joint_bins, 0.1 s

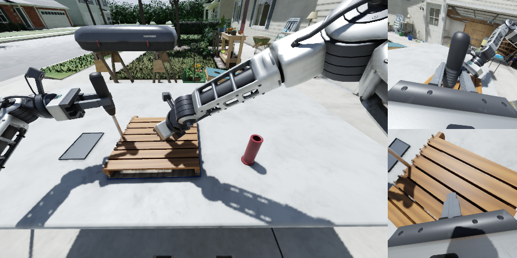R joints 115 2 -127 94 -104 27 62, 494 110 69, 43 45 -78, 73 -69 0, 0. L joints 28 52 -5 87 -47 71 -66, 499 272 214, 35 -94 -2, -94 -35 0, 34. Torso joints 281. Base. Head 0 40. Camera 124 0 404, 77 0 -64, 0 -100 0

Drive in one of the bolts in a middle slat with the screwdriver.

128 128 128 128 128 128 128 1 127 128 128 129 128 127 128 55 128 128 128 128 128 128
